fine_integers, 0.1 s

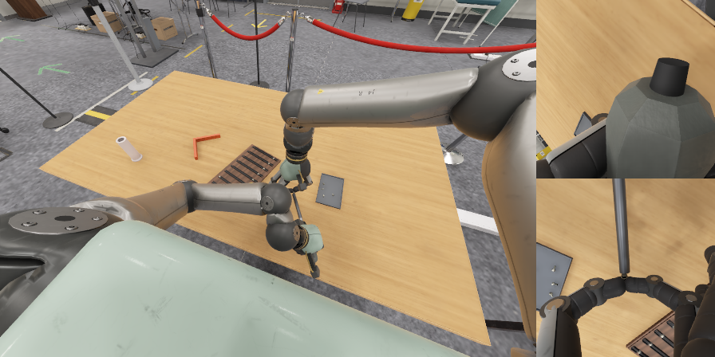R 447 56 106, -15 -9 -98, -52 85 0, 0, tips 0 -9 128, 23 86 141, 0 6 131, -23 87 141. L 330 -70 40, 31 -48 -82, -39 72 -57, 0, tips 0 4 140, 23 33 49, 0 18 74, -23 33 49. Base. Head 20 55. Camera 122 26 637, 54 20 -82, 35 -94 0
44703,5553,10609,7996,-28578,734,0,0,-855,12848,2303,8611,14054,0,583,13052,-2303,8661,14072,33029,-6996,4001,-7143,27361,-8384,0,0,402,13955,2303,3302,4925,0,1760,7426,-2303,3340,4882,0,0,0,3540,9589

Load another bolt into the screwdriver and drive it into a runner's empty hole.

44471,5472,10264,8065,-28812,585,0,0,-559,12622,2303,8558,14125,0,318,12956,-2303,8629,14091,33241,-6992,4140,-7052,27284,-8606,0,0,-331,13712,1803,-1198,2125,400,-1137,2131,-1803,-1364,1985,-12,17,1,3538,9589
